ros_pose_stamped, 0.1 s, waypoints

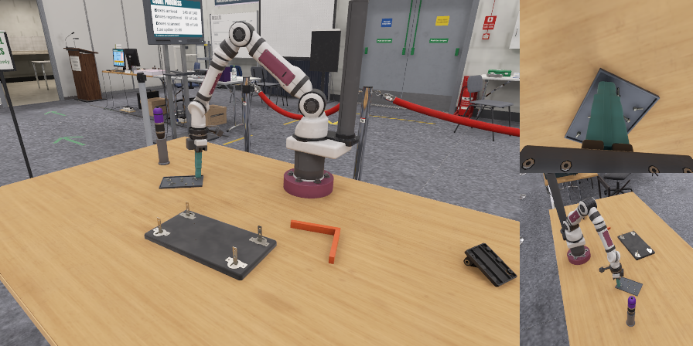R 180 -361 779, 8 -3 -100, 40 92 0, 0. Camera 907 504 1232, -73 -57 -38, -62 79 0
pose: {position: {x: 0.1797, y: -0.3608, z: 0.7793}, orientation: {x: 0.203, y: 0.978, z: -0.008, w: 0.042}}
gripper: {position: 0.0000}

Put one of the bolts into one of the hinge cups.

pose: {position: {x: 0.1797, y: -0.3608, z: 0.7753}, orientation: {x: 0.198, y: 0.979, z: -0.012, w: 0.043}}
gripper: {position: 0.0140}
